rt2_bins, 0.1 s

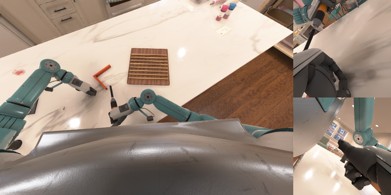R 208 154 56, -34 50 -80, -15 81 57, 0, tips 65 95 79, 22 38 60, 5 36 57. L 403 315 -5, -2 -6 -100, 34 94 -7, 0, tips 18 -40 105, 19 -53 107, 6 -44 72. Base. Head -4 68. Camera 136 -4 549, 37 -3 -93, -7 -100 0

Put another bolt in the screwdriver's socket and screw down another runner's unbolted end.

0 128 128 128 128 128 128 255 128 128 128 128 128 128 128 128 128 128 128 128 128 128 128 255 128 128 128 128 128 128 128 128 127 128 128 128 128 128
